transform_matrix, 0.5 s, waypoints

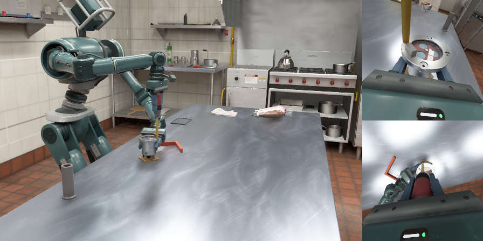R 514 -191 240, 1 -1 -100, -11 -99 1, 36. L 473 -197 61, 13 -94 -30, -99 -14 0, 63. Base. Camera 1095 -1598 553, -31 92 -24, 95 32 1
right matrix: 0.994 -0.112 0.013 0.514 -0.112 -0.994 -0.010 -0.191 0.014 0.008 -1.000 0.240; gripper: 0.036
left matrix: 0.047 -0.990 0.134 0.473 -0.296 -0.141 -0.945 -0.197 0.954 0.004 -0.299 0.061; gripper: 0.063
base: 0.000 0.000 0.000

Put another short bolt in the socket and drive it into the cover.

right matrix: 0.994 -0.112 0.012 0.514 -0.112 -0.994 -0.009 -0.191 0.013 0.008 -1.000 0.247; gripper: 0.000
left matrix: 0.055 -0.990 0.131 0.473 -0.297 -0.141 -0.944 -0.197 0.953 0.014 -0.302 0.058; gripper: 0.053
